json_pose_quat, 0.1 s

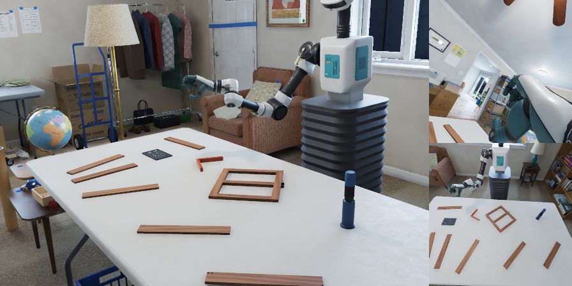R 639 -409 339, 80 -35 -49, 39 -33 86, 31, tips 16 15 107, 16 79 108, 6 43 74, -10 40 66, -21 39 59. Base. Camera 1699 1312 692, -55 -78 -29, -81 59 -4
{"arm": {"position": [0.639, -0.409, 0.339], "rotation": [0.399, 0.757, 0.417, 0.307], "gripper": 0.031, "thumb": [0.016, 0.015, 0.107], "index": [0.016, 0.079, 0.108], "middle": [0.006, 0.043, 0.074], "ring": [-0.010, 0.040, 0.066], "little": [-0.021, 0.039, 0.059]}, "base": [0.000, 0.000, 0.000]}

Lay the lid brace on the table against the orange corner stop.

{"arm": {"position": [0.640, -0.417, 0.294], "rotation": [0.354, 0.787, 0.444, 0.242], "thumb": [0.015, 0.016, 0.107], "middle": [0.006, 0.043, 0.075]}}
